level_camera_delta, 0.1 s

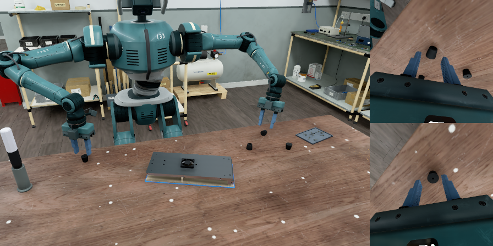R -401 607 909, 0 100 0, 97 0 -23, 44. L 389 605 1141, -17 96 -24, 83 0 -56, 45. Base. Camera 656, 0 47 89, 100 -1 0

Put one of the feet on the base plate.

R500500500 L500500498487503509500
